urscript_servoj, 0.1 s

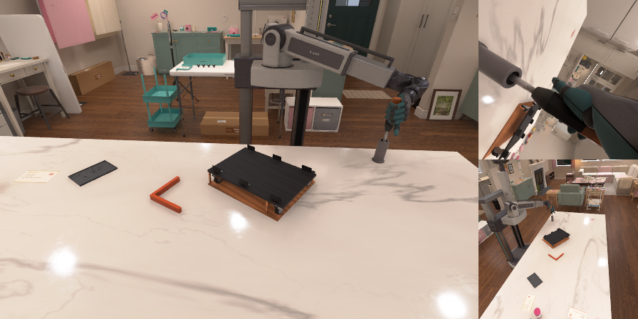R joints -62 76 150 -70 -100 23, 469 382 191, 16 -95 -28, 98 19 -9, 0, tips 65 96 79, 21 40 86, 5 32 79, -11 31 74, -28 37 71. Torso joints 685. Base. Camera 1439 -45 573, -85 -9 -52, -10 99 -1
servoj([-1.0897, 1.3278, 0.150, -1.2301, -1.7423, 0.4094])
rq_move(255)
set_thumb([0.065, 0.096, 0.079])
set_index([0.021, 0.040, 0.086])
set_middle([0.005, 0.032, 0.079])
set_ring([-0.011, 0.031, 0.074])
set_little([-0.028, 0.037, 0.071])
set_torso([0.685])
set_base([0.000, 0.000, 0.0000])

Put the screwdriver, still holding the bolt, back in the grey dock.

servoj([-1.0912, 1.2944, 0.156, -1.2185, -1.7289, 0.4458])
set_thumb([0.064, 0.095, 0.080])
set_index([0.021, 0.039, 0.079])
set_middle([0.005, 0.032, 0.072])
set_ring([-0.011, 0.031, 0.069])
set_little([-0.028, 0.037, 0.069])
